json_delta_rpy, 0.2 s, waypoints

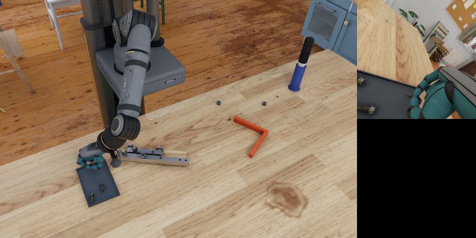R 452 -308 31, -3 -8 -100, -59 -80 8, 0, tips 15 32 90, 16 45 91, 6 38 53. Base. Camera 1116 -384 846, -62 36 -70, 49 87 1

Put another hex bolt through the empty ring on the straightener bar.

{"arm": {"position": {"x": 4.6, "y": 27.2, "z": 15.0}, "rotation": {"roll": 3.4, "pitch": 10.5, "yaw": 14.9}, "grip": 0.01, "thumb": {"thumb_x": 0.4, "thumb_y": 3.2, "thumb_z": -1.4}, "index": {"index_x": 0.4, "index_y": -2.8, "index_z": -1.3}, "middle": {"middle_x": 0.0, "middle_y": -0.7, "middle_z": 0.5}}}
